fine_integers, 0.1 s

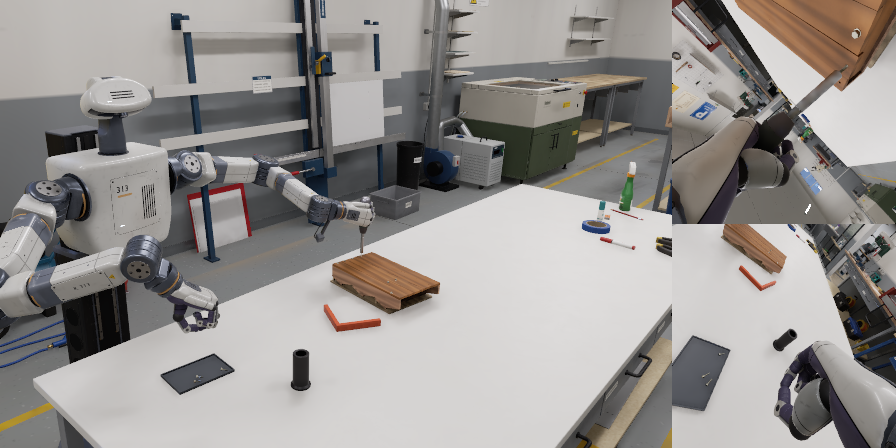R 580 -229 183, 0 0 -100, 50 87 0, 0, tips 17 41 106, 19 53 108, 7 43 70, -10 41 62, -21 39 57. L 493 666 197, -14 98 -10, -97 -12 21, 0, tips 35 -64 103, 20 -39 66, 6 -37 67, -9 -31 64, -21 -30 63. Base. Camera 1391 -1005 815, -50 80 -33, 85 53 3
57981,-22890,18330,8111,30331,10,0,1748,4076,10562,1899,5294,10758,652,4317,7004,-989,4109,6247,-2103,3934,5653,49313,66584,19670,-12917,13864,13987,0,3456,-6435,10263,2025,-3922,6599,567,-3734,6666,-894,-3129,6410,-2148,-2961,6299,0,0,0

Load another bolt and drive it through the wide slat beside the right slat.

57928,-22937,18372,8111,30326,19,0,1689,4152,10475,1898,5228,10727,642,4341,6958,-993,4113,6243,-2071,3928,5658,49310,66413,19766,-12923,13849,13983,0,3443,-6584,10216,2046,-4510,5830,466,-4519,6051,-1055,-4178,5571,-2220,-4049,4775,0,7,1
